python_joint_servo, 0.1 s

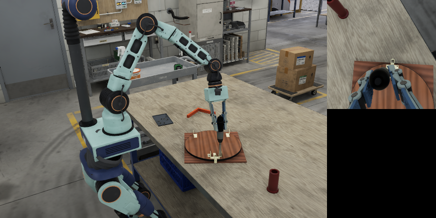R joints -6 27 -27 108 -9 47 90, 457 -215 946, -6 -31 -95, -98 21 0, 30. Torso joints 331. Base. Camera -314 -1274 1635, 38 83 -41, 90 -44 -6
arm.servo_j([-0.104, 0.465, -0.473, 1.877, -0.161, 0.812, 1.567])
arm.gripper.move(0.030)
torso.move(0.331)
base.move(0.000, 0.000, 0.000)

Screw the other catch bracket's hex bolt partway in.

arm.servo_j([-0.103, 0.460, -0.473, 1.873, -0.160, 0.821, 1.563])
arm.gripper.move(0.016)
